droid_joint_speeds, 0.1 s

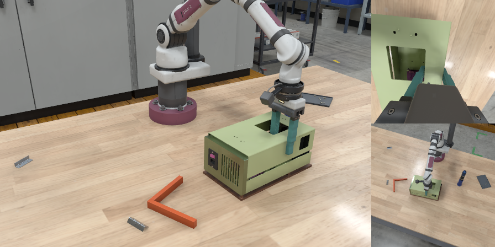R joints -7 47 77 -18 64 -106, 486 61 95, 1 -1 -100, 99 10 0, 42. Camera 1120 -579 583, -78 44 -44, 49 87 0

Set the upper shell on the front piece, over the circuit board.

[0.00, 0.03, 0.02, 0.02, -0.06, 0.02, 0.60]
